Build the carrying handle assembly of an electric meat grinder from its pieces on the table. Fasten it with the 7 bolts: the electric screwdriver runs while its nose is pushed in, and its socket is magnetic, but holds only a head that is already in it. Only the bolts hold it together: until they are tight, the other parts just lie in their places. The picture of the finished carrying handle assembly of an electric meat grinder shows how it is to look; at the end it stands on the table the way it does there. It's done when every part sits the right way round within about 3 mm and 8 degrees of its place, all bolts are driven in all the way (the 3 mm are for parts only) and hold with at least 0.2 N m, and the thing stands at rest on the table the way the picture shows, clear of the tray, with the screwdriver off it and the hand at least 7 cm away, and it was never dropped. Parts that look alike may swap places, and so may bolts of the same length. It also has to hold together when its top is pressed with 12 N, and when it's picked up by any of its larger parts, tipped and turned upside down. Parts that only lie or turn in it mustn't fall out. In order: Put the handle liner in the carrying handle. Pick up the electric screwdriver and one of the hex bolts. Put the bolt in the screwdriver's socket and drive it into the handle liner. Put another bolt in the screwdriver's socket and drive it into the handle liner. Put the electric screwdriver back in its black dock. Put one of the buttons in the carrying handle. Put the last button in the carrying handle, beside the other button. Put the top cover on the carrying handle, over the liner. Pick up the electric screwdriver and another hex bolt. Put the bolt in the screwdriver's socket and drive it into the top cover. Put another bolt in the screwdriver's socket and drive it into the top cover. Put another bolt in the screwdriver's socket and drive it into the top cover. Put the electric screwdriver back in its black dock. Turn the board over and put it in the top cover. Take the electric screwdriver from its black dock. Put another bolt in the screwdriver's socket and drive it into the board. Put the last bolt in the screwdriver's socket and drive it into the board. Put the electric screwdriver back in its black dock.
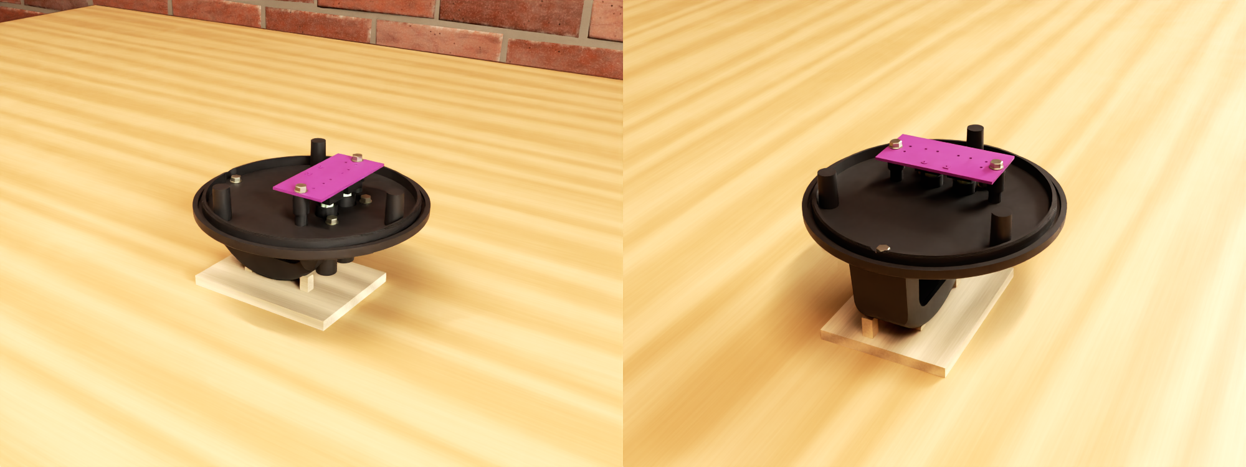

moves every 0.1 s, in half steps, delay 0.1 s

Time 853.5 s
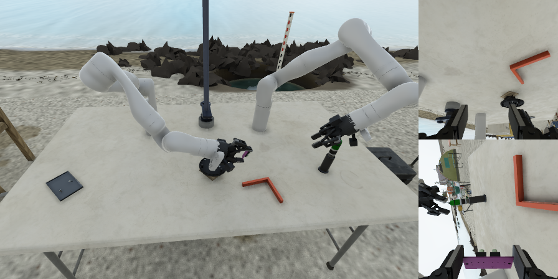C539 R539647406588541522458591496061e416560408 L616632417442580517467496406053e643539469

R470512506487476543500 L603480524478508442500
R465516508487474545500 L595482524477508444500
R463518508485472549500 L583492523481508451500
R461518508487470551500 L563502516484508461500
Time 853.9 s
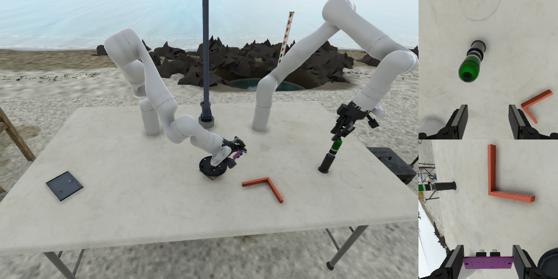C539 R531649406566568530435573478061e434544421 L638628422480598504459495409053e629522484

R459518507489466553500 L545514513490504473500
R457520507489464555500 L526516508493502484500
R457520507491464556500 L510516503499502492500
R457520507493464556500 L502512500
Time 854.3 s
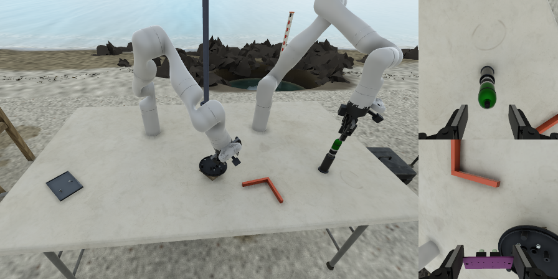C539 R522651407528589535421542455061e453542429 L647631424497600498456497410053e621517491

R460522505493466554500
R463526508495468548500
R472532506498474540500 L498500500
R478536505498482530500
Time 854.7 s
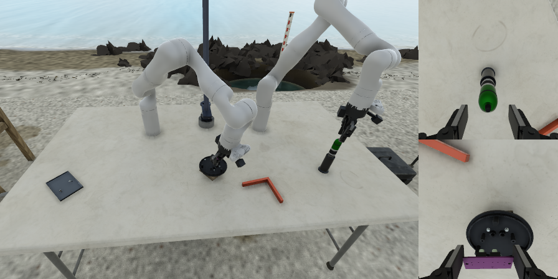C539 R513655407484594531425509434061e476554433 L647632424498600498455497411053e621517490

R488536505499488518500
R494532504500492508500
R498522502
R500514502
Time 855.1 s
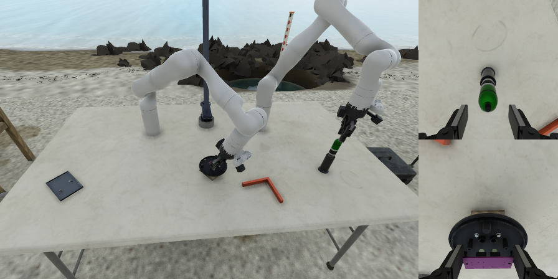C539 R511661407474592530429503430061e481559433 L647632424498600498455497411053e621517490

R502506500500500500500
hold
hold
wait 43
R498502502500498500500
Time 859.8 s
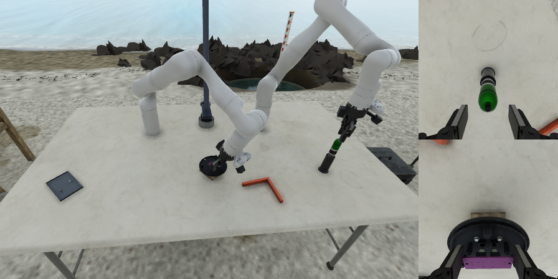C539 R512662407474592530429503430061e482560433 L647632424498600498455497411053e621517490

R498504502
R500508502500496500500
R500510502
R498510504
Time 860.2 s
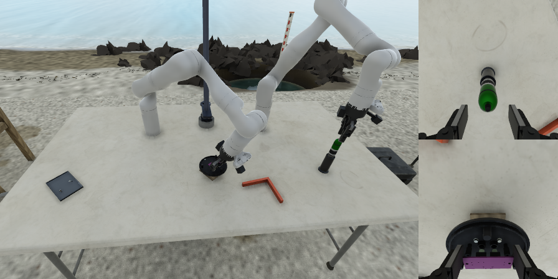C539 R512664408473592529430503428061e482560433 L647632424498600498455497411053e621517490

R500508500
R500506498
R500506500
hold
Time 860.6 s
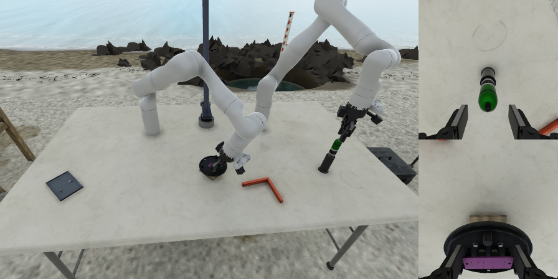C539 R511665408473592529430503428061e482561433 L647632424498600498455497411053e621517490

R500502500
hold
hold
hold
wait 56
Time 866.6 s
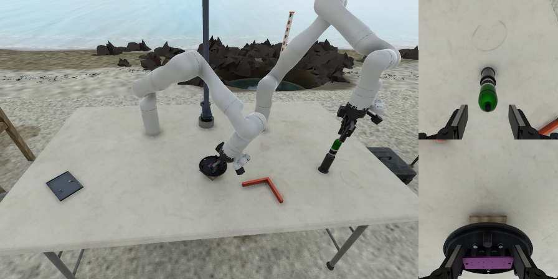C539 R511665408473592529430502428061e482561433 L647632424498600498455497411053e621517490

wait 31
R500500500500500500514
R500500500500500500509
hold
hold
R500500500
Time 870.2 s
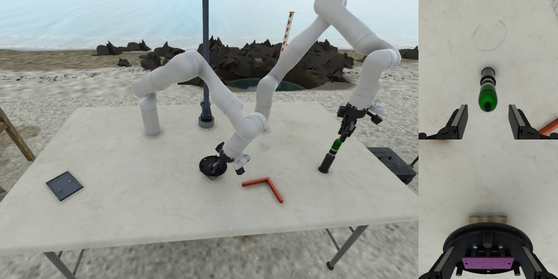C539 R511666408473592529430502428070e482561433 L647632424498600498455497411053e621517490

hold
hold
R500496498
R502490498
R504478496
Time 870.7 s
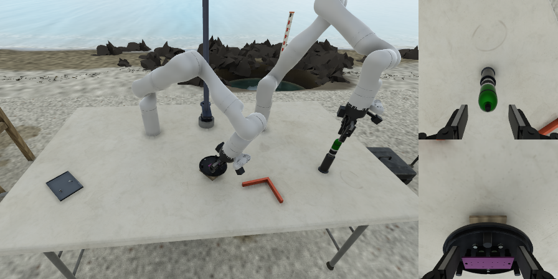C539 R511665408473592529430502428071e482561433 L647632424498600498455497411053e621517490

R502468494
R496460494498504502500
R483460491496510504460
R465462488492518503460
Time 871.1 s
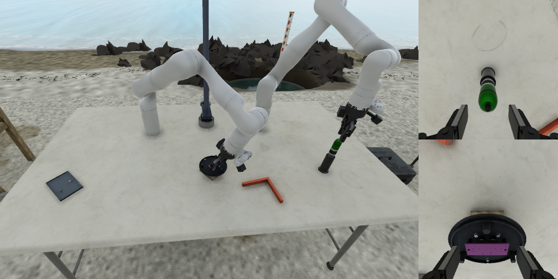C539 R511659407473592529429502429071e482559434 L647632424498600498455497411053e621517490

R443472486488528505460
R423488487486536507500
R407500488484542507460
R397504488482546507500
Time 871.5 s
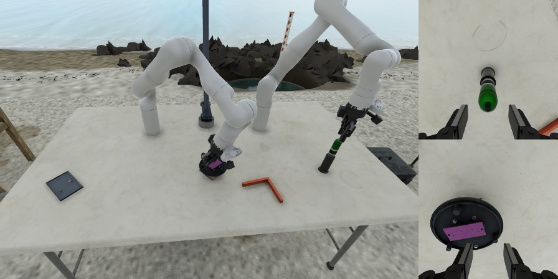C539 R500653405475593526417493444031e474549436 L647632424498600498455497411053e621517490

R397504488482546507500
R396506490484548507500
R395506487484548507500
R395506487482548507500
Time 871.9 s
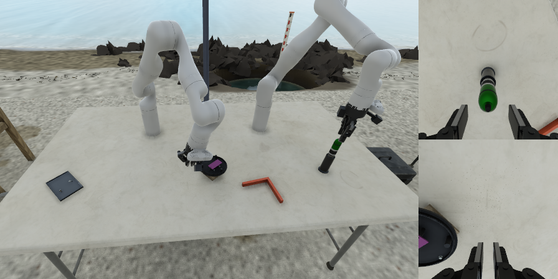C539 R477654403478595522404483478013e462537440 L647632424498600498455497411053e621517490

R397506488482548507500
R397506488484548507500
R395506485486548505500
R393506485486548505500
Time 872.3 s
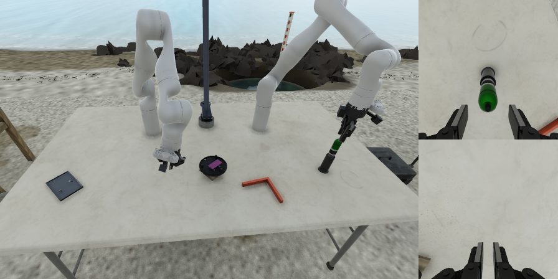C539 R451656401481597517405478521013e451529443 L647632424498600498455497411053e621517490

R393506485486548505500
R397508488486548503500
R397508488486550503500
R397506488486550503500
